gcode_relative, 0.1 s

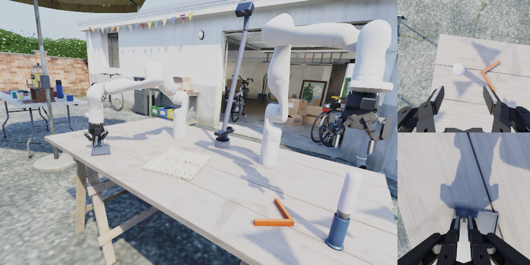R 584 -506 39, -9 -28 -96, -95 31 0, 13. L 460 672 297, 34 5 -94, 14 -99 0, 71. Camera 1170 656 466, -78 -57 -27, -60 80 6

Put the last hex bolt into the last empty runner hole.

T1 G91 G1 X1.6 Y4.4 Z3.3 A-3.0 B1.4 C-0.3 S13.4
